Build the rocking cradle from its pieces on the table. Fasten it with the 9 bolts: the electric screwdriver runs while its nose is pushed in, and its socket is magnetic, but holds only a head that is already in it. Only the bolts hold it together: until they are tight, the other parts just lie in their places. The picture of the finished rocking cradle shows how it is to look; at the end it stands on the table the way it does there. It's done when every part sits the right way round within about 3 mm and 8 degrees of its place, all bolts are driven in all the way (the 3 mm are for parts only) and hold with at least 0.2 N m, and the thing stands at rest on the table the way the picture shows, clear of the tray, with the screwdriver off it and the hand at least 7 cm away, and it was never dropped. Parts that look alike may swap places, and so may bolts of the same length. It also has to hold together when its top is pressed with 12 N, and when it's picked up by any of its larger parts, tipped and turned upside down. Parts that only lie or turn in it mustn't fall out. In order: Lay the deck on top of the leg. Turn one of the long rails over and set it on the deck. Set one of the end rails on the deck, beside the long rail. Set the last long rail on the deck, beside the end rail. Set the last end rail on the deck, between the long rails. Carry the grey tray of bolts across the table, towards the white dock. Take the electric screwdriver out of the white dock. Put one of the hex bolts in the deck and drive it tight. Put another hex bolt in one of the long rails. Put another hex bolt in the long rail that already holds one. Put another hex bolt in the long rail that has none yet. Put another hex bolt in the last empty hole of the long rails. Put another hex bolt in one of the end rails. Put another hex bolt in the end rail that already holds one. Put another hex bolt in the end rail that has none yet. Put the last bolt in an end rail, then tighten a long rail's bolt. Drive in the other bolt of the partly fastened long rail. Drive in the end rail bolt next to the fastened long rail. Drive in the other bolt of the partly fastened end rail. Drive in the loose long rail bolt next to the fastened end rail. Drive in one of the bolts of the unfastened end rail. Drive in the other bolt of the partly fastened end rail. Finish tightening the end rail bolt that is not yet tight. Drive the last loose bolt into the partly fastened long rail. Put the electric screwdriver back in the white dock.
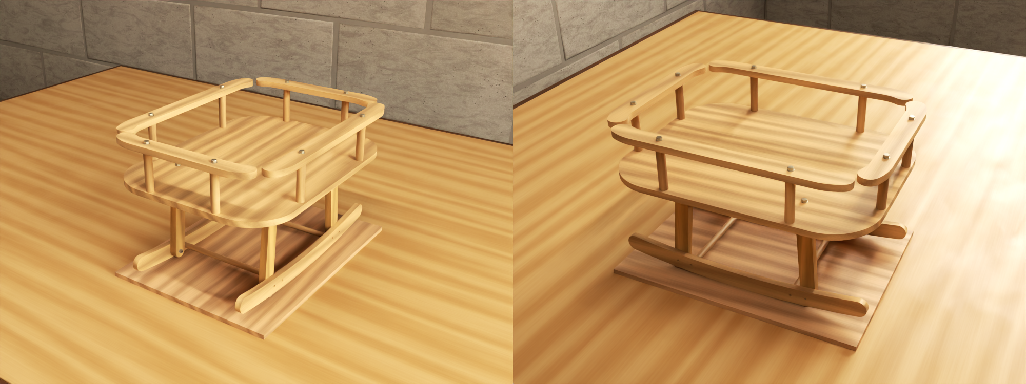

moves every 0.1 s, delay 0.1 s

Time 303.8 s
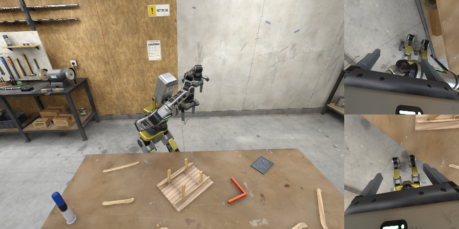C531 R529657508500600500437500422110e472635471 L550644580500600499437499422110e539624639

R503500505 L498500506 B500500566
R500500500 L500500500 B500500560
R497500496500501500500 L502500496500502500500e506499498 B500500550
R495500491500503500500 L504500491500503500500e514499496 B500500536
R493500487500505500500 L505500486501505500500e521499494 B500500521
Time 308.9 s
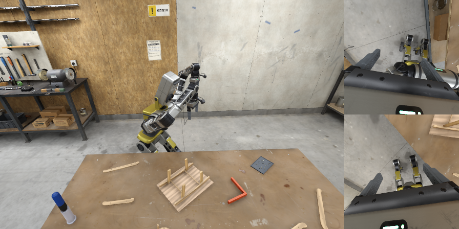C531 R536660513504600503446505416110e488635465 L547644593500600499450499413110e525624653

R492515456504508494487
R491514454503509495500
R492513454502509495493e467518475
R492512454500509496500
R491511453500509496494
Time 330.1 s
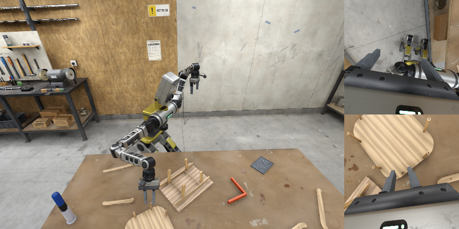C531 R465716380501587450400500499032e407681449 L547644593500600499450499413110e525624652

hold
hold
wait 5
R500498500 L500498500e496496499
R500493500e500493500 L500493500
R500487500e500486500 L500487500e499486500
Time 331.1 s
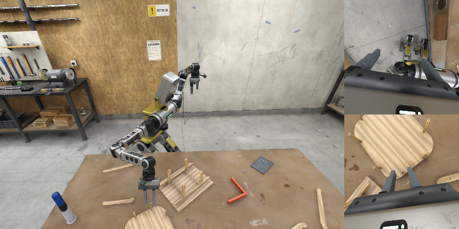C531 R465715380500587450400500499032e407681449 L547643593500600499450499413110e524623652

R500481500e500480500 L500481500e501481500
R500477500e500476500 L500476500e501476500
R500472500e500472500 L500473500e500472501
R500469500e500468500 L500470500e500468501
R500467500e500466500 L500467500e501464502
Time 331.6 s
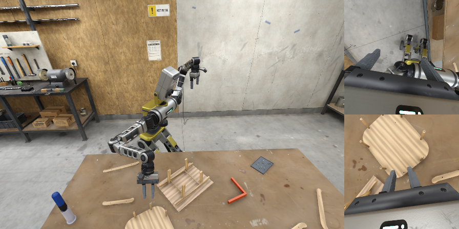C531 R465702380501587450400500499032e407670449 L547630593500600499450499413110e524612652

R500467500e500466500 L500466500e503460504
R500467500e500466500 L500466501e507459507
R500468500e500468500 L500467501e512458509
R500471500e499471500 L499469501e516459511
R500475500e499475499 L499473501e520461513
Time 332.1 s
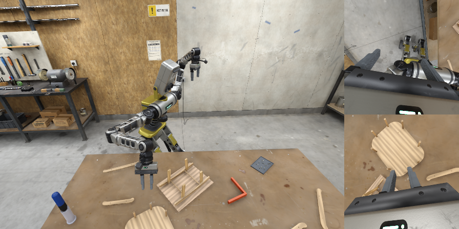C531 R465684380500587450400500499032e408651450 L547612592501600497450498413110e519597649

R500480500e499480499 L499477502e522465514
R500486500e499485499 L499483502e522470515
R500493500 L499490502e521478514
Re500498499 Le517485511
R500500500 Le510491508
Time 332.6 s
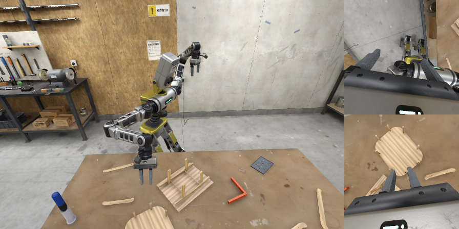C531 R465676380500587450400500499032e407640450 L547604593500600499450499413110e521586650

Re502511498 L500500500
hold
hold
hold
Le493497499
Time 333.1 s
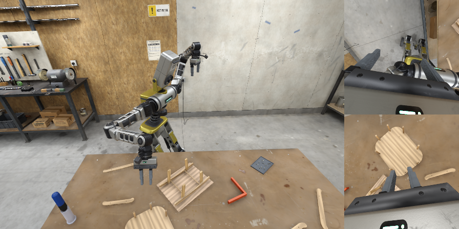C531 R465676380500587450400500499032e407641449 L547604593500600499450499413110e524584652

hold
hold
R500500500
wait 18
R500501500500502500500
R499503500501505499500
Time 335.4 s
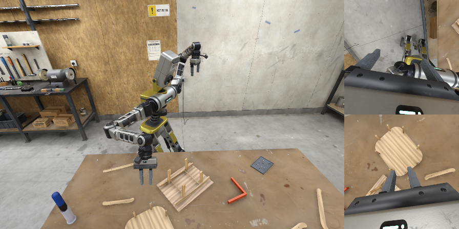C531 R465676380500587450400500499032e407641449 L547604593500600499450499413110e522584651

R499507500504510497500
R498512500506516496500
R498517500507521495500
R499521501508526493500
R500523501509528493500
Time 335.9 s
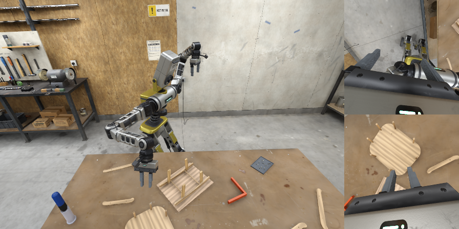C531 R464681380495591458403505523032e411641447 L547604593500600499450499413110e522584651

R500523501509528493500
R500523501509528493500
R500523501509528493500
R501523501509528493500
R501522501509528493500
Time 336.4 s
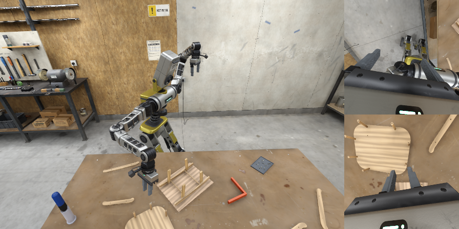C531 R464694381490597479430509571032e418641443 L547604593500600499450499413110e522584651

R501521501508527493500
R501522500508525493500
R501523500507521494500
R501525501505516496500
R501524501503510498500
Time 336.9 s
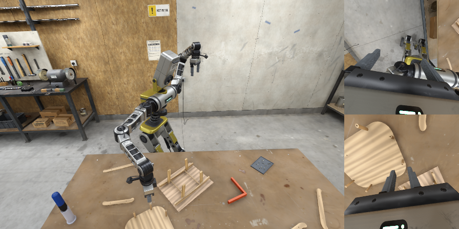C531 R465707381498600497474502596032e425643441 L547604593500600499450499413110e522584651

R500521501501504499500
R499517500500501499500
R499512500
R500507501
hold
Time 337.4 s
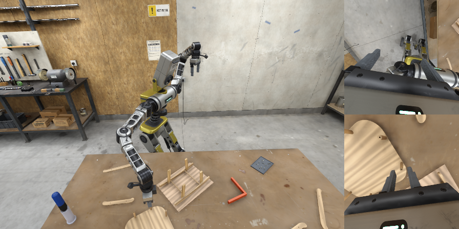C531 R465717382500600501483499599032e427645440 L547604593500600499450499413110e522584651

hold
hold
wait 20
R500503500
R500509500
R500515500
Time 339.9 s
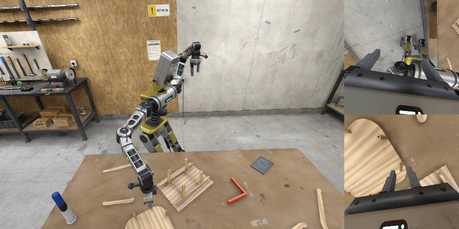C531 R465719382500600500483500599032e427646440 L547604593500600499450499413110e522584651

R500519500
R500520500
R500518500e506502499
R500513501
R500508500
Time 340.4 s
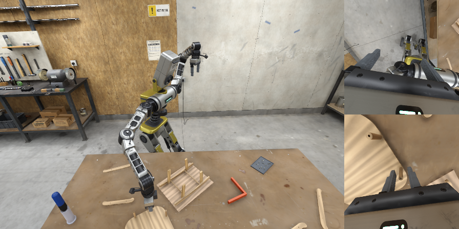C531 R465729382500600500483500599032e430648439 L547604593500600499450499413110e522584651

R500506500
hold
hold
R500499500500500500468
hold
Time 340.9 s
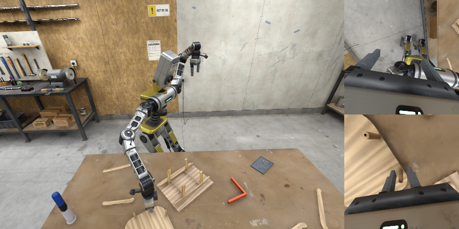C531 R465731382500600500483500599031e431649439 L547604593500600499450499413110e522584651

hold
hold
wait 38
R500497500
R500493500
R501488500
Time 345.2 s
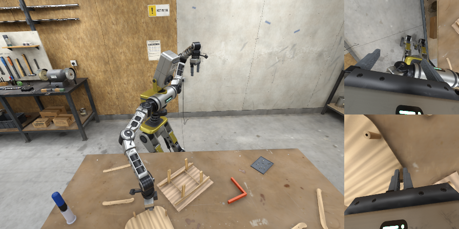C531 R465730382500600500483500598009e431648439 L547604593500600499450499413110e522584651

R502481500
R503473500497501500500
R506468500497503500500
R512467501498507499500
R520469502499511499500
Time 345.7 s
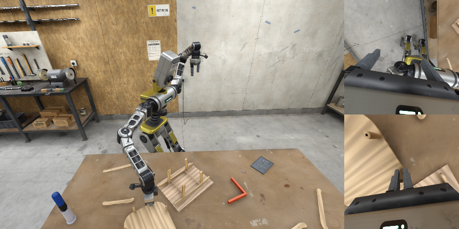C531 R466719382499600501485499599010e428645440 L547604593500600499450499413110e522584651

R529472503499516500500
R537474503499521500500
R540474504498524500500
R541474506498525500500
R540476507498525500500
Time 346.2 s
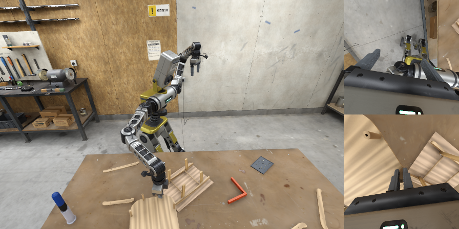C531 R483704384500600501519499598010e436643438 L547604593500600500450499413110e522584651

R539477509498525500500
R537477511499525500500e526489499
R536477513499524501500
R535478518498521501500
R534481524498518501500
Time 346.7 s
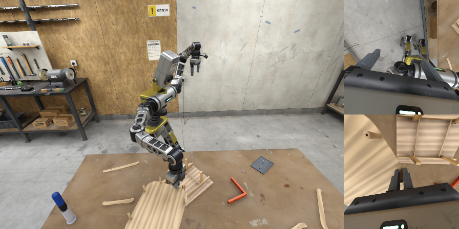C531 R505691389501600501563499578010e450638437 L547604593500600499450499413110e522583651

R532483527499516501500
R531486530499515501500
R531488533499512501500
R530490534499510501500
R531492535499509501500
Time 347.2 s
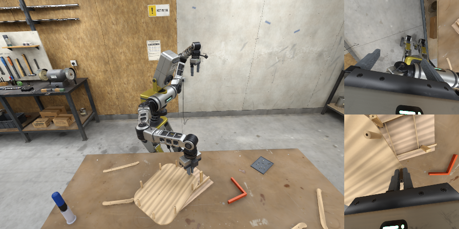C531 R523683404501600500583500556010e459636438 L547604593500600499450499413110e522583652

R531493535500508501500
R530494535500507501500
R529496535499506501500
R528498535499506501500e524495509
R525500533500505502500
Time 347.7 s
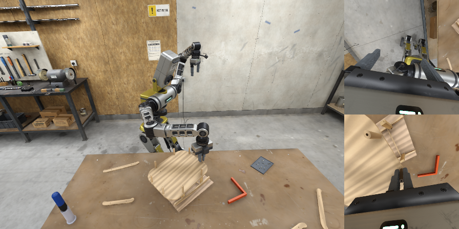C531 R541680423501600499591499542010e471634440 L547604593500600499450499413110e522583651

R520503527500504502500
R514508520499503501500
R507515511
R502519504
R500518501
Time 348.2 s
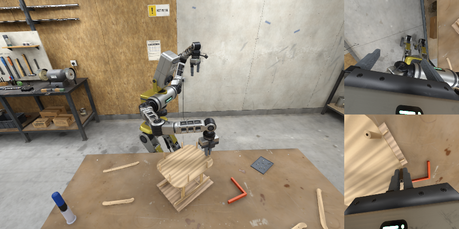C531 R551684436501600499593499536010e479635443 L547604593500600499450499413110e522584651

R499515500
R499510500
R499505500500501502500
R499502500
hold
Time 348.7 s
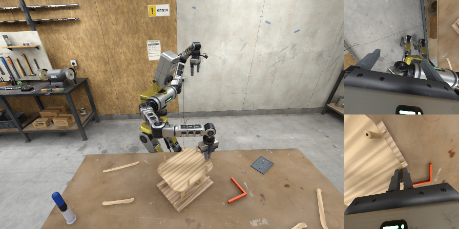C531 R551691436501600500594499535010e479638443 L547604593500600499450499413110e522584651

hold
R500499500499500502500
hold
hold
R499498500
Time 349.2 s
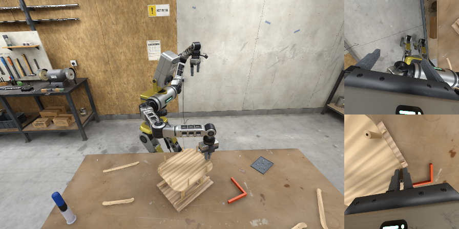C531 R551691436500600500594500535010e479638443 L547604593500600499450499413110e522584651

hold
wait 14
R499500500
R499502500
R499504500500499502500
R499505500
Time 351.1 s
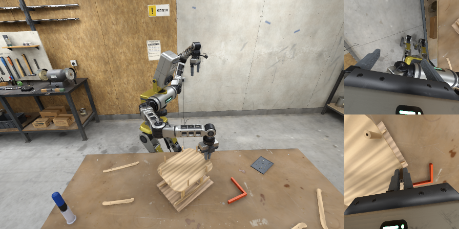C531 R551692436501600500594500535010e479638443 L547604593500600499450499413110e522584651

R499506500
R499508499
R499508499499499502500
R499506500
R500504501
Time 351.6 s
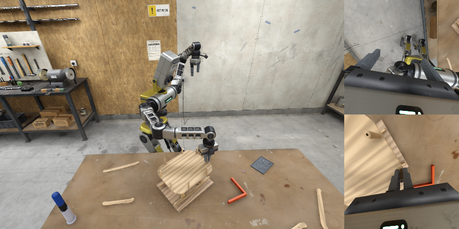C531 R551696436500600500593500536010e479640443 L547604593500600499450499413110e522584651

R500502501
R499501500
hold
hold
hold
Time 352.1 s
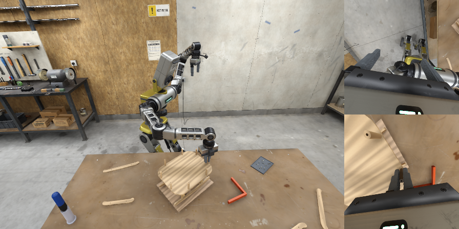C531 R551698436500600500593500537010e479641443 L547604593500600499450499413110e522584651

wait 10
R500500500
R500500500499500501500
R499500501
hold
R499500500
R500501499
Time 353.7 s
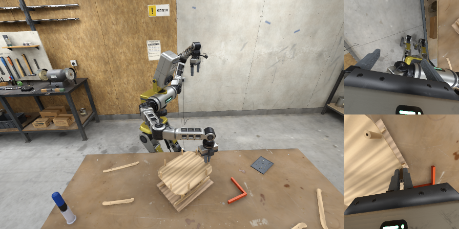C531 R551698436500600500593500537010e479641443 L547604593500600499450499413110e522584651

hold
R500501500
R500501500
R500501500
hold
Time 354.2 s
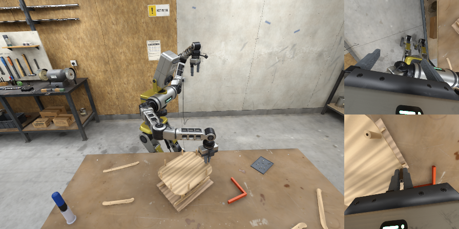C531 R551699436499600500593501537010e480641443 L547604593500600499450499413110e522584651

hold
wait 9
R500501500500500499522
hold
hold
hold
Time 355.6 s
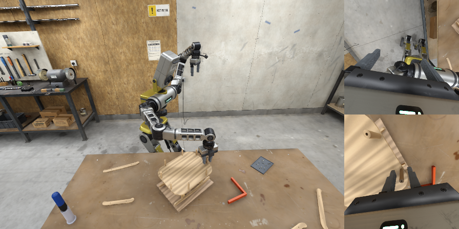C531 R551699436501600500593500537031e479642443 L547604593500600499450499413110e522584651

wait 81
R500496500
R500491500
R499485500
R498479501
R498474501
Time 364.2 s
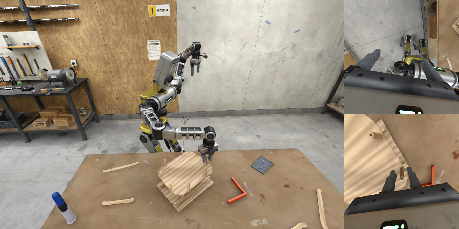C531 R551695436500600500593500537031e479640443 L547604593500600499450499413110e522584651

R499471500
R501467500
R501464501
R500466500
R500471500
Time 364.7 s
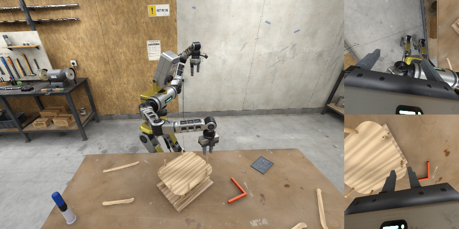C531 R551678436501600500593500537031e479633444 L547604593500600499450499413110e522584651

R500479500
R500487500
R500495500
hold
hold
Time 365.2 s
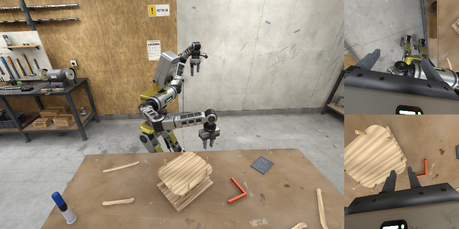C531 R551668436500600500593500537031e480629445 L547604593500600499450499413110e522584651

R500500500
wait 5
B500500497
R497500498500501500500 L501500498500501500500 B500500491
R491500494500502500500e491497496 L502500494500502500500 B500500482
R485500490500503500500 L503500490500503500500 B500500472
R482500489500504500500 L503500489500504500500 B500500463
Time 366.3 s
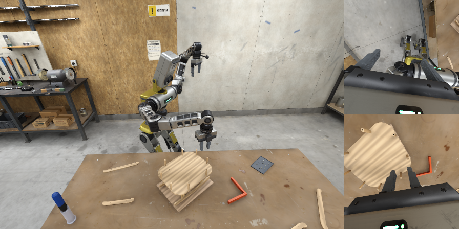C531 R543668432500600499595500531031e475628444 L549604588500600499445499416110e525583649

R482501489500504500500 L503500489500504500500 B500500455
R482500491500503500500 L502500489500504500500 B500500448
R483500493501503500500 L501500489500503500500 B500500441
R484500494501503500500 L501500490500503500500 B500500435
R485500495500503500500 L500500492500503500500 B500500430
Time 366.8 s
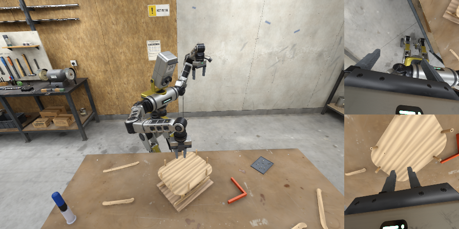C531 R505668416500600500600500505031e443629443 L552604565500600500425499434110e540581632

R486499497500503500500 L500500493500502500500 B500500427
R489499499500502500500 L499500494500502500500 B500500424
R491500499500502501500 L499500495 B500500421
R493500499 L499500496499501500500 B500500420
R495500500 L499500498499501500500 B500500420
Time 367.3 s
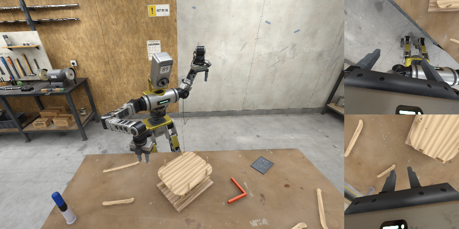C531 R453668412500600500596500471031e403630456 L547604537499600500408499462110e555579605

R499500501 B500500422
R502500500 L501500501 B500500425
R505500499 L502500502500499500500 B500500428
R507500498500499500500 L502500504 B500500432
R508500497500498500500 L503500505500498500500 B500500438
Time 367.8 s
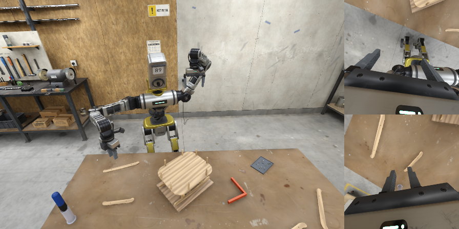C531 R409668422499600500583500445031e374630479 L535604515499600500400499490110e563580577

R511500496500498500500 L504500505500498500500 B500500444
R513500495500497500500 L505500506500498500500 B500500451
R514500494500497500500 L506500507500497500500 B500500459
R516500492500497500500 L506500507500496500500 B500500468
R518500491500496500500 L507500508500496500500 B500500476
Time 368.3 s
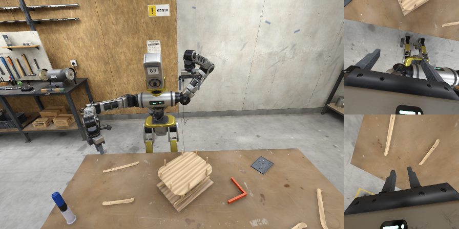C531 R389668432500600500575500434031e362629496 L527604506499600500400499505110e565581559

R519500491500496500500 L508500508500496500500 B500500485
R518500491500496500500 L508500509500496500500
R518500491500496500500 L508500509500497500500
R515500492500497500500 L506500507500498500500
R508500496 L503500503500498500500
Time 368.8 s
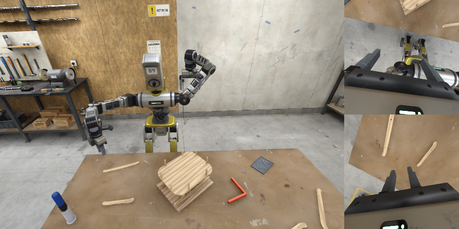C531 R394668429500600500577500437031e366629495 L529604508499600499400499502110e568583558

R502500499 L501500501
hold
R501500499
hold
L500500500
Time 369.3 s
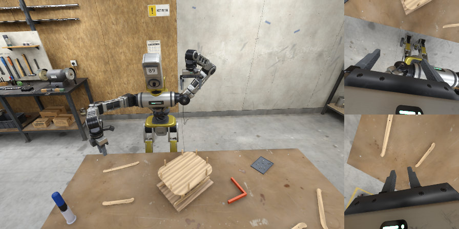C531 R395668428500600500578500437031e368628493 L530604509499600500400499500110e568584559

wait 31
R500502501500501500504
R499507504500502500500
R498515509500505500500
R497524515500508500500
R496532519500511500503
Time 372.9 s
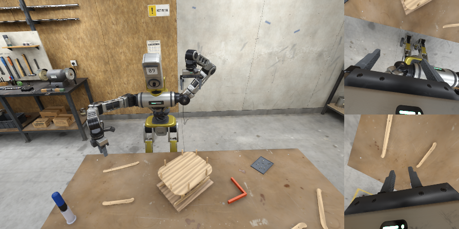C531 R395672430500600500575500434035e366630495 L530604509499600500400499500110e568584559

R495537522500513500500
R495541523500514500500
R494542525500514500500
R494543525500514500500
R494543525500515499500
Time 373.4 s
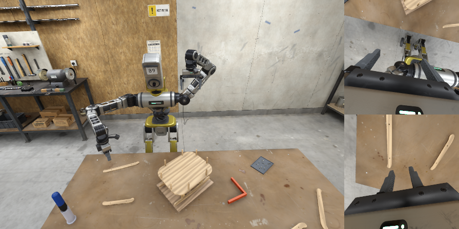C531 R393693442499600500557500418038e355639504 L530604509499600500400499500110e568584559

R494542524500514499504
R495540522500512500500
R497537518500510500500
R498534513500507500500
R499529508500504500500e500506501
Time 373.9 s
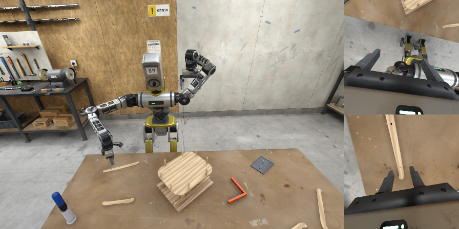C531 R390715455500600499535499406042e348647512 L530604509499600500400499500110e568584559

R499524504
R500518500500501500500
R501513499500500500503
R501507500
R500503500500500500494
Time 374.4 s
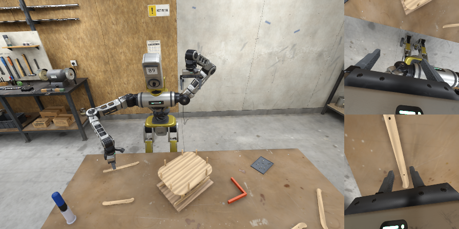C531 R390728457500600499531500405046e349651512 L530604509499600500400499500110e568584559

hold
hold
hold
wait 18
R501504500
R501508500
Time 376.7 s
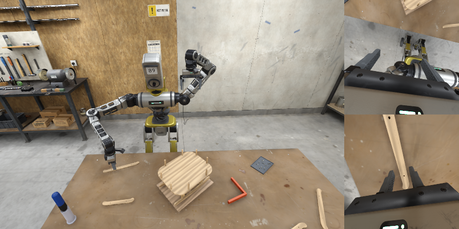C531 R390728457500600499531500405040e349651512 L530604509499600500400499500110e568584559

R500512500
R499513499
R500511499
R501506500
R501503501
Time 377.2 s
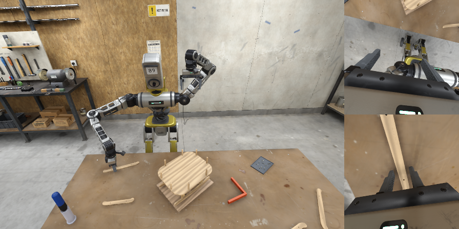C531 R390734456500600499531500405040e350653511 L530604509499600500400499500110e568584559

R500501500
hold
hold
R500500500500500500460
hold
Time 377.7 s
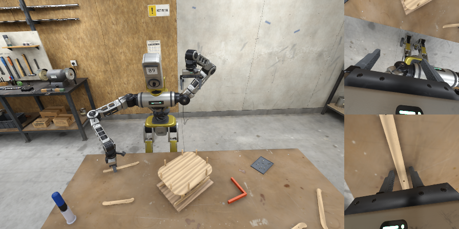C531 R390735456500600499531500405040e350653511 L530604509499600500400499500110e568584559

hold
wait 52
R500499500 L501501499
R500495501 L503503497499497503500
R501490501 L506507494497494507500
R502482500 L510512491496491511500
